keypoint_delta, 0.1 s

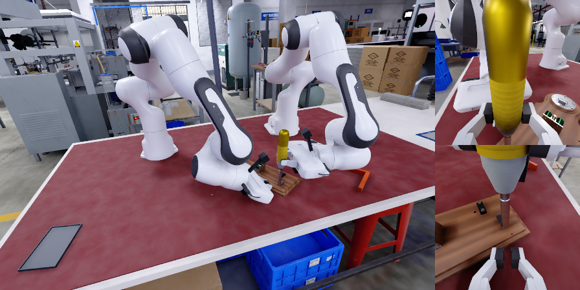R 148 481 640, 85 47 24, 27 0 -96, 9. L 203 388 658, -100 -4 -2, -2 0 100, 33. Camera 519, -2 44 90, 100 6 0

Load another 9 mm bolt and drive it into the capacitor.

R500500500499500504501500496 L500501500500501467499500533
